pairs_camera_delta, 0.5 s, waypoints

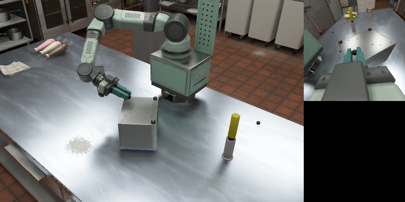R -112 -27 1291, 87 46 -18, -43 51 -74, 16. Camera 892, 0 -82 -57

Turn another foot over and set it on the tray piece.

position x=+2 y=-19 z=-2 rotation rx=+18.3 ry=-14.6 rz=+30.6 grip=-16
